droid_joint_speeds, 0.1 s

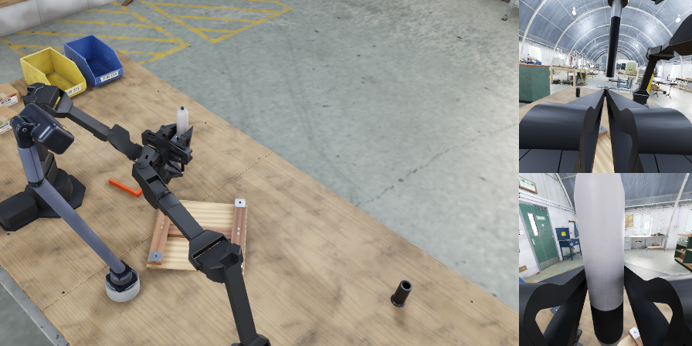R joints 86 23 56 -88 72 -101, 294 41 444, 97 23 2, 23 -97 0, 32. L joints 48 1 128 136 58 35, 279 49 267, 10 -98 15, -99 -9 4, 2. Camera -453 -778 1339, 59 43 -69, 66 -74 10

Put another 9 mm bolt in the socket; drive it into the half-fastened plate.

[0.00, 0.00, 0.00, 0.00, 0.00, 0.00, 0.68, 0.00, -0.06, -0.04, -0.07, -0.05, 0.08, 1.00]
